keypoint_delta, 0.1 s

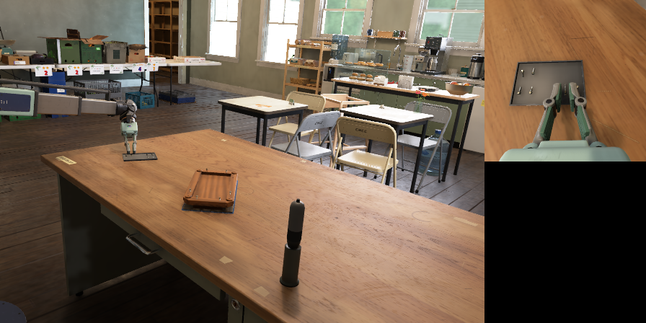R -477 548 1780, 25 69 -68, -94 0 -34, 13. Base. Camera 578, 2 31 95, 100 -6 0

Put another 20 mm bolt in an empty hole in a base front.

R500507499500500499499500499
